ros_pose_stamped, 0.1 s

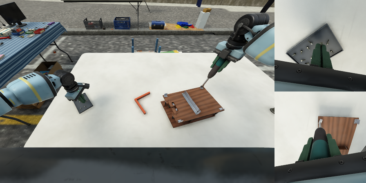R 603 -442 257, 0 -1 -100, -87 -50 0, 33. L 522 364 43, -4 -6 -100, -99 14 3, 2. Base. Camera 160 0 603, 62 0 -78, 0 -100 0
right_pose: {position: {x: 0.6025, y: -0.4416, z: 0.2571}, orientation: {x: 0.866, y: -0.501, z: 0.002, w: 0.002}}
right_gripper: {position: 0.0326}
left_pose: {position: {x: 0.5220, y: 0.3644, z: 0.0434}, orientation: {x: 0.654, y: -0.756, z: 0.008, w: 0.034}}
left_gripper: {position: 0.0021}
base: {forward: 0.0000, left: 0.0000, turn_left: 0.000}

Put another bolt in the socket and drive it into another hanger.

right_pose: {position: {x: 0.6005, y: -0.4336, z: 0.2671}, orientation: {x: 0.866, y: -0.501, z: 0.003, w: 0.000}}
right_gripper: {position: 0.0010}
left_pose: {position: {x: 0.5101, y: 0.3202, z: 0.0551}, orientation: {x: 0.629, y: -0.768, z: 0.041, w: 0.115}}
left_gripper: {position: 0.0037}
base: {forward: 0.0001, left: -0.0002, turn_left: 0.000}
